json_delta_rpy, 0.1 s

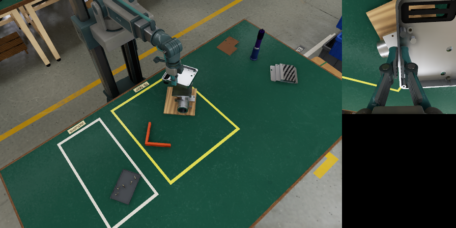R 600 13 185, 1 1 -100, -44 90 0, 3. Base. Camera 1283 -489 1185, -45 31 -84, 62 78 -5

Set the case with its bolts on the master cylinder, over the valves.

{"arm": {"position": {"x": 1.2, "y": 8.2, "z": -2.7}, "rotation": {"roll": -0.3, "pitch": 0.1, "yaw": 4.0}, "grip": 0.00}}
